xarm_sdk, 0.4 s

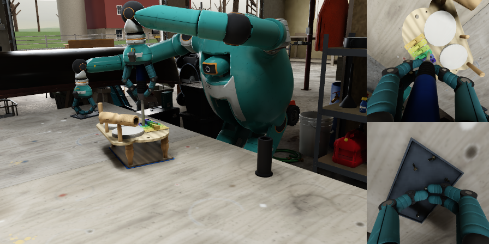R 519 -531 3, 0 -1 -100, 69 -72 0, 0, tips 0 -9 129, 12 8 131, -12 8 131. L 579 119 204, -4 1 -100, 69 -72 -4, 17, tips 0 18 145, 12 -18 146, -12 -15 147. Base. Camera 1105 1008 383, -59 -76 -26, -79 62 -3
right.set_servo_cartesian([518.8, -531.4, 3.2, 179.9, 0.4, 43.7])
right.set_gripper_position(0)
right.move_thumb(0.0, -8.7, 129.3)
right.move_index(11.5, 7.6, 130.9)
right.move_middle(-11.5, 7.9, 130.8)
left.set_servo_cartesian([579.2, 119.3, 204.5, -177.9, 1.4, 43.9])
left.set_gripper_position(114)
left.move_thumb(0.0, 17.7, 144.7)
left.move_index(11.5, -17.7, 145.7)
left.move_middle(-11.5, -14.8, 146.7)
base.move(0.0, 0.0, 0.0)

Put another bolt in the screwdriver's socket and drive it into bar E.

right.set_servo_cartesian([518.7, -531.3, 3.1, 179.9, 0.4, 43.7])
right.move_thumb(0.0, -5.2, 127.3)
right.move_index(11.5, 3.2, 128.9)
right.move_middle(-11.5, 3.8, 129.3)
left.set_servo_cartesian([578.9, 119.5, 203.9, -177.8, 1.6, 43.9])
left.set_gripper_position(14)
left.move_thumb(0.0, -8.4, 131.2)
left.move_index(11.5, 9.3, 132.7)
left.move_middle(-11.5, 0.4, 140.6)
base.move(0.0, 0.2, 0.0)
